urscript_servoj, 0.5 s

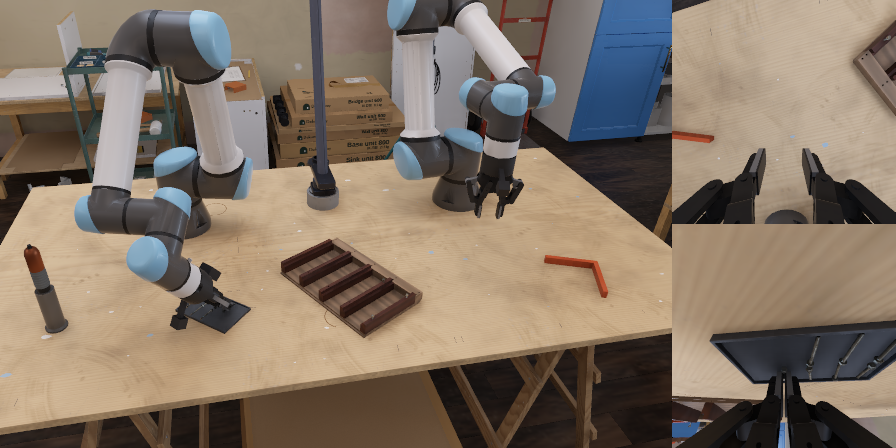R joints -16 19 119 106 72 -154, 467 -319 790, -40 45 -80, -74 -67 0, 2. L joints -8 -15 126 112 89 -23, 430 330 951, 0 0 -100, -26 -97 0, 40. Camera 1469 -268 1615, -83 18 -53, 20 98 1
servoj([-0.2842, 0.3272, 2.0767, 1.8420, 1.2481, -2.6817]) # right
rq_move(250) # right
servoj([-0.1318, -0.2626, 2.2071, 1.9534, 1.5538, -0.3934]) # left
rq_move(135) # left

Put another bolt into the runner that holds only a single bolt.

servoj([-0.1368, 0.1620, 2.0857, 1.9043, 1.3014, -2.5168]) # right
rq_move(254) # right
